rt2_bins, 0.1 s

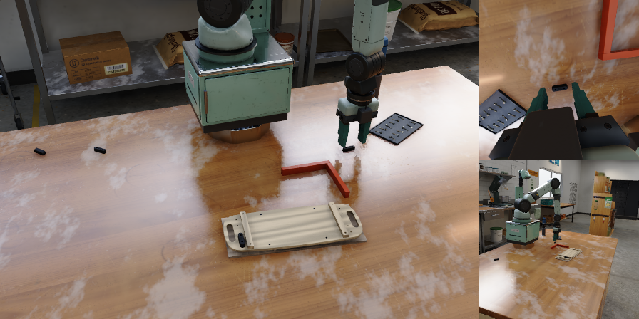R 220 259 802, 0 -1 -100, 1 -100 1, 50. Camera 1178 -361 1541, -77 24 -59, 30 95 0

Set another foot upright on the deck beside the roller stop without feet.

0 128 128 124 128 128 127 121
